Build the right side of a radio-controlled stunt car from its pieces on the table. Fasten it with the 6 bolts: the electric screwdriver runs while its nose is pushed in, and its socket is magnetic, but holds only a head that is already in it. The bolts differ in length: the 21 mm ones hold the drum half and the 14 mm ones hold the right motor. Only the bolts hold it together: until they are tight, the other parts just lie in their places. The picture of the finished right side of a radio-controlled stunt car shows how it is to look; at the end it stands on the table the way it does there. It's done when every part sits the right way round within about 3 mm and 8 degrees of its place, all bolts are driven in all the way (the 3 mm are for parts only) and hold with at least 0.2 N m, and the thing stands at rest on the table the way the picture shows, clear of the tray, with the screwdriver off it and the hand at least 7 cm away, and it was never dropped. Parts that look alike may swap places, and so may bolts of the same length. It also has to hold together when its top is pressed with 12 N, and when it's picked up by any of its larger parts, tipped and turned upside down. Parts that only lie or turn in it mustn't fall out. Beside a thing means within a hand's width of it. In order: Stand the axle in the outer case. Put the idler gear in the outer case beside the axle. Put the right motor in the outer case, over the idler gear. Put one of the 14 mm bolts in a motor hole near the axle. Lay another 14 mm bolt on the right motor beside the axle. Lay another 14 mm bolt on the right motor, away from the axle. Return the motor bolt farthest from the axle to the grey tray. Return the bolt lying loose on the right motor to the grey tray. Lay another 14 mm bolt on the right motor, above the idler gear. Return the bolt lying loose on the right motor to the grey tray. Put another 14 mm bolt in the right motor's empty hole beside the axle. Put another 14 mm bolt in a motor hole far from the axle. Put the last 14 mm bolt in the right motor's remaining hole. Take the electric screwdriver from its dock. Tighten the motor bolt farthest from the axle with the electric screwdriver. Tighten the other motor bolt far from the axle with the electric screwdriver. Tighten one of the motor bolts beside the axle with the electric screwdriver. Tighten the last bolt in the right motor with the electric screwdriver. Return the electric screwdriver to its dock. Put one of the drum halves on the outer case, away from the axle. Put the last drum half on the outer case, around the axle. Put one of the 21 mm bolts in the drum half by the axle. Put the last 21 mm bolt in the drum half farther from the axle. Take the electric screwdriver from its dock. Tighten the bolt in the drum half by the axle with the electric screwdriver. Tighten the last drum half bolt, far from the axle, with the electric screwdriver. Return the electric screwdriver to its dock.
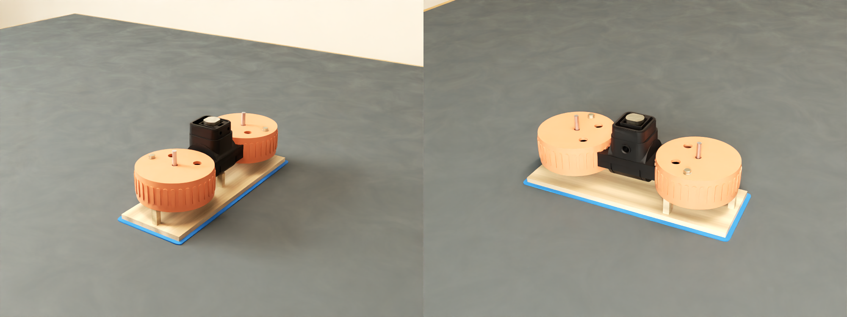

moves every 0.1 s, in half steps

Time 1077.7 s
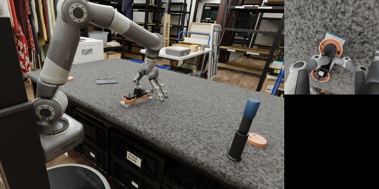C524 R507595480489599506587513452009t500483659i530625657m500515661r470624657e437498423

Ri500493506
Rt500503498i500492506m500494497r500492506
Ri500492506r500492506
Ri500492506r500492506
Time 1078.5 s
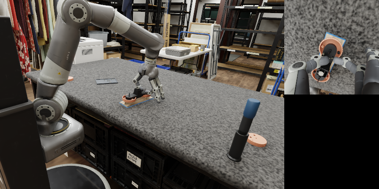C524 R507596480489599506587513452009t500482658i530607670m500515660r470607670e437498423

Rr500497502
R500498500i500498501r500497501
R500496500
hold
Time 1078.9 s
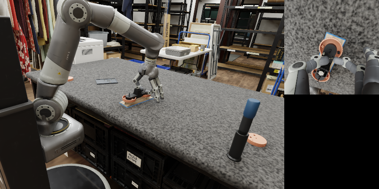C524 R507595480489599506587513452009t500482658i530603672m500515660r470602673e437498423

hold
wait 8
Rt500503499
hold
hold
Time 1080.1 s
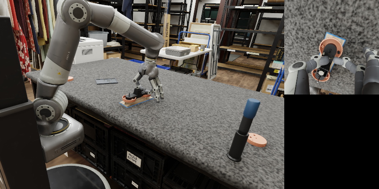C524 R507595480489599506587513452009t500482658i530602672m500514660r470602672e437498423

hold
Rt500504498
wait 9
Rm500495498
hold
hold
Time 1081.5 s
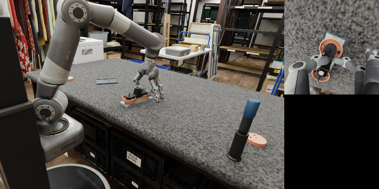C524 R507595480489599506587513452009t500482658i530602672m500515661r470602672e437498423

hold
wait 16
R497498501
R496496503
R494494503
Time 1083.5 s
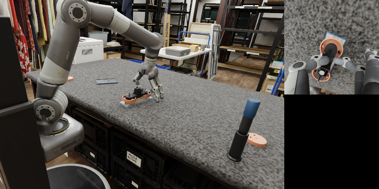C524 R507595481489599506587513452009t500482658i530602672m500515661r470602672e437498423

R494494503
R490494506
R487492507
R487490507
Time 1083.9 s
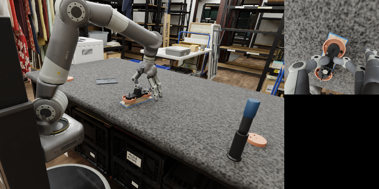C524 R504593482489599506587513452009t500482658i530602672m500515661r470602672e435497423

R487490507
R486488508
R485482510m500494497
R483478511
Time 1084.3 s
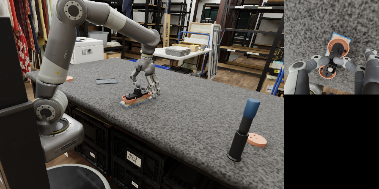C524 R501590484489599506587513452009t500482658i530602672m500515661r470602672e432496423

R483476511
R484474509
R484474507
R485476506
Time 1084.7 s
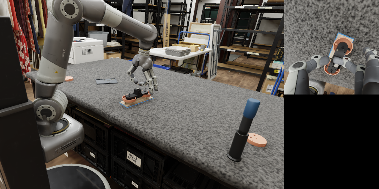C524 R498585486489599506587513452009t500482658i530602672m500515661r470602672e429495423

R490484506
R495492504
R496496503
hold
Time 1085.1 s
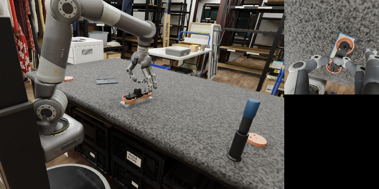C524 R496582487489599506587513452009t500482658i530602672m500515661r470602672e427495423

R500500500
hold
hold
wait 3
R496498503
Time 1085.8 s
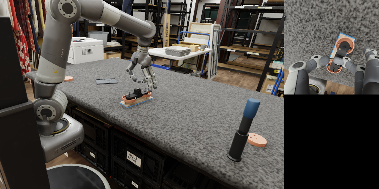C524 R496582487489599506587513452009t500482658i530602672m500515661r470602672e428495423

R494496506499502497500
R487490511499506497500
R480486516499510497500
R471482523499512497500
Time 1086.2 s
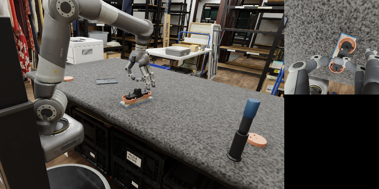C524 R493580489491599506585511448009t500482658i530603672m500515661r470602672e425495423

R465478531497514496500
R459476537497518496500
R455476541497520496500
R452480542496520495500
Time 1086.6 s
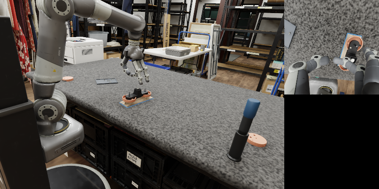C524 R485575497494600505577508437009t500482658i530603672m500515661r470602672e420494423

R452488542495520497500
R450494541496520498500
R452500542497520496500t500503499
R451502544496520495500
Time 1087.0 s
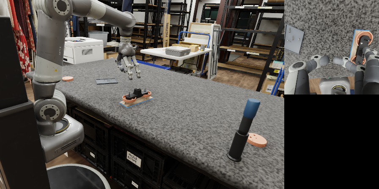C524 R474574506498600502566503425009t500482658i530603672m500515661r470602672e419494425

R449506547496520495500
R446510548496522498500
R446510548496522498500m500495497
R450510546495520497500t500504498
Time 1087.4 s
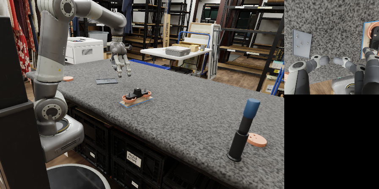C524 R462575517501600499553499415009t500482659i530603672m500514660r470602672e421495429

R451512544495520497500
R451512544496522498500e523510529
R451516544496520498500
R455520541496520498500
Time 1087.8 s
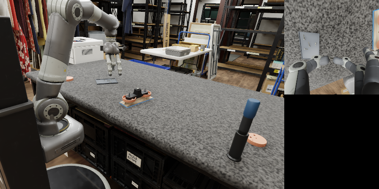C524 R451578526502600494538494408009t500482659i530603672m500514660r470602672e425497435

R453524540496520498500
R456530539496518498500
R457536536496516498500
R460540535496516500500
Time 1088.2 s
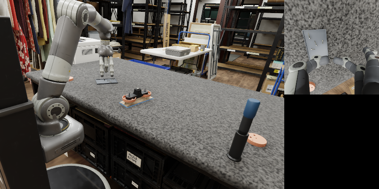C524 R441585535503599490524490404009t500482659i530603672m500514660r470602672e429500445

R461542533496516500500
R464544528496516500500
R470540525498512499500
R480534521500508500500
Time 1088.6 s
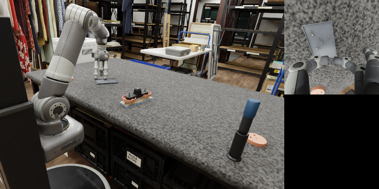C524 R433594541502599486513486402009t500482659i530603672m500514660r470602672e431505454

R485528515500506500500e512514520
R492520507500504500500
R496514503
R499508502
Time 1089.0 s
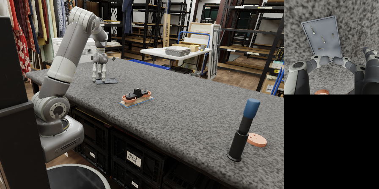C524 R431599543501599486510486402009t500482659i530603672m500514660r470602672e433507458

R500504500500500500500
hold
hold
hold
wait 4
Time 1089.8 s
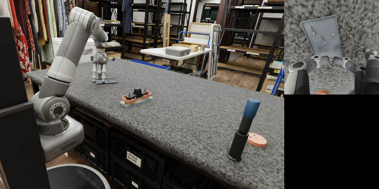C524 R431600544501599486510486402009t500482659i530603672m500514660r470602672e433507458

hold
hold
hold
hold
Rm500496498
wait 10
Rt500504497
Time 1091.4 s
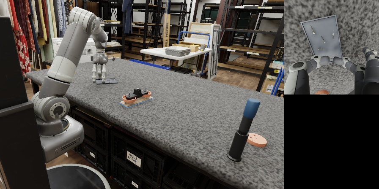C524 R431600544501599486510486402009t500482659i530603672m500515660r470602672e433507458

hold
hold
hold
Rt500503498m500494497
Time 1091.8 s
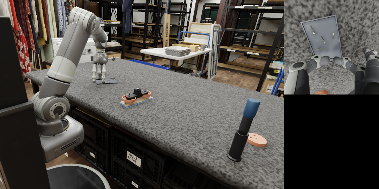C524 R431600544501599486510486402009t500483658i530603672m500515661r470602672e433507458

hold
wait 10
Rt500503499
hold
R500502500
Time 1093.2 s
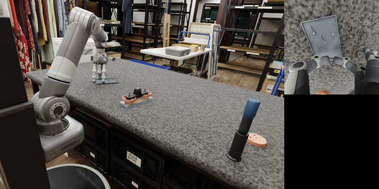C524 R431600544501599486510486402009t500482658i530603672m500515661r470602672e433507458

R502506501500502500500
R502512501
R502518501
R502518501
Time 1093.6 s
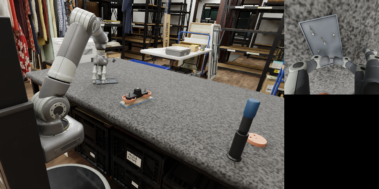C524 R432603544501599485509485401009t500482658i530603672m500515661r470602672e433508459

R502516501
R500514500
R498510499
R498506499
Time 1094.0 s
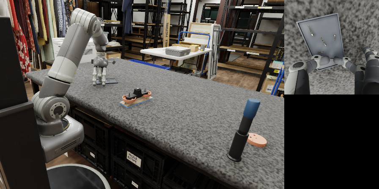C524 R432605544501599486509486401009t500482658i530603672m500515661r470602672e434508459

hold
R500504500
hold
hold
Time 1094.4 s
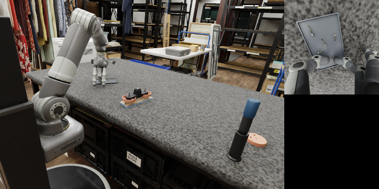C524 R431605544501599486509486401009t500483658i530603672m500515661r470602672e434508459

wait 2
Rm500493496r500501500
Rt500505498m500490494r500500501
Ri500498501r500498501
Rt500502499i500499500m500496498r500498501
Rt500499500i500501500m500501500r500500499
Rt500498500i500501499m500502500
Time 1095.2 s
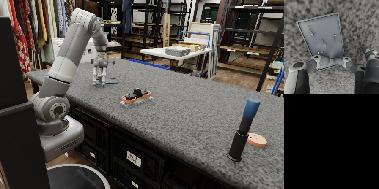C524 R431606544501599486509486401010t500483657i530603672m500516661r470601673e434508459

Rt500496500m500503500
Rm500503500
Rt500496501
Rt500496501
Rt500496502m500501500
hold
Rt500496502
Rt500496502
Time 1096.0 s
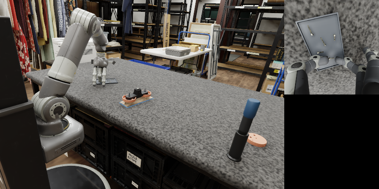C524 R432606544501599486509486401017t500480657i530602672m500520661r470602672e434508459

hold
Rt500496502
hold
R499500502t500495503
R499496502
R499488502
R499482502
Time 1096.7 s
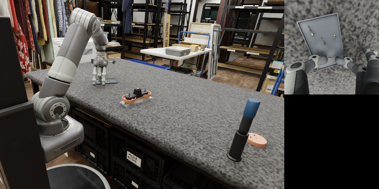C524 R431604544501599486509486401020t500476659i530602672m500520661r470602672e433508459

R500478500t500501499i500508496r500508496
R500480500t500503498i500512493m500500499r500512493
R500484500i500514491r500513491
R500490500i500513491r500513491
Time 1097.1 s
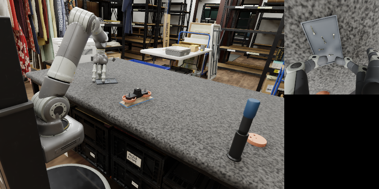C524 R431600544501599486509486401019t500477658i530613666m500519660r470613666e432507458

Ri500510492r500510493
R500498500t500501500i500506495r500507495
Ri500502498
hold
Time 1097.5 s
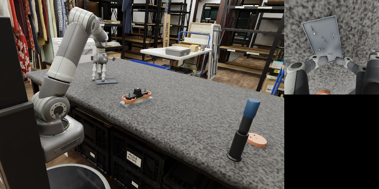C524 R431599544501599486509486401018t500478658i530620661m500519660r470623659e432507458

Ri500505496r500502498
hold
Ri500503497
hold
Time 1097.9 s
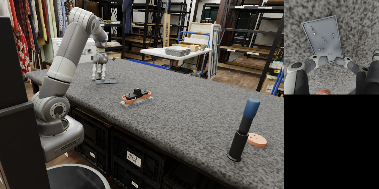C524 R431599544501599486509486401018t500478658i530624657m500519660r470623659e432507458

hold
hold
Rr500503497
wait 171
R500498500500496500500
R500494500500492500500
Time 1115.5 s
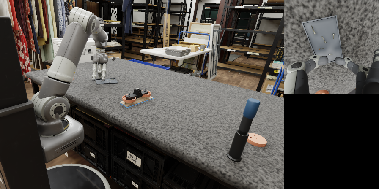C524 R431599544502599486511486402018t500478658i530625657m500519660r470622659e432507458

R500492500501486498500
R500492500501476498500
R498492499502464496500
R498492499502454496500m500499500r500502498
